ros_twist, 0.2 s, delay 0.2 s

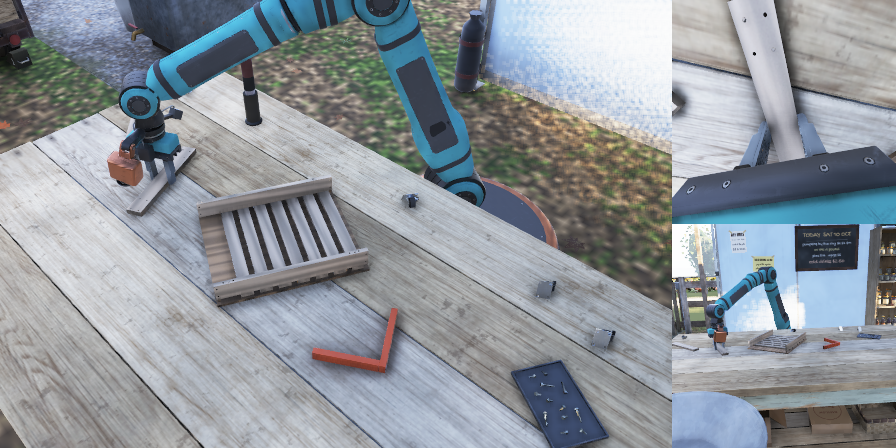R 656 -452 14, 0 0 -100, -44 90 0, 37. Base. Camera 1161 638 889, -52 -52 -68, -70 72 -1

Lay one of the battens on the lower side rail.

twist: {linear: {x: 0.000, y: 0.007, z: 0.031}, angular: {x: 0.00, y: 0.00, z: 0.00}}
gripper: {position: 0.000}
cmd_vel: {linear: {x: 0.000, y: 0.000}, angular: {z: 0.00}}
